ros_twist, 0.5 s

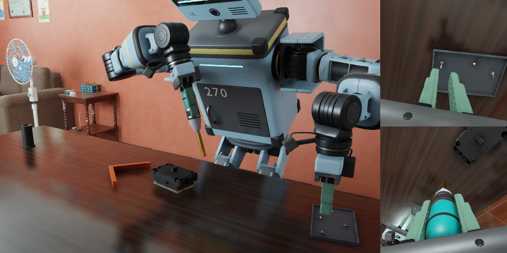R 498 103 226, 5 35 -94, -69 -67 -28, 35. L 520 460 67, 0 0 -100, -99 -12 0, 17. Base. Camera 1237 604 414, -80 -55 -25, -57 82 -1

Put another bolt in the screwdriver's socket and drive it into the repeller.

right_twist: {linear: {x: 0.000, y: 0.000, z: 0.000}, angular: {x: 0.00, y: 0.00, z: 0.00}}
right_gripper: {position: 0.000}
left_twist: {linear: {x: 0.002, y: 0.020, z: -0.032}, angular: {x: 0.00, y: 0.00, z: 0.00}}
left_gripper: {position: 0.017}
cmd_vel: {linear: {x: 0.000, y: 0.000}, angular: {z: 0.000}}
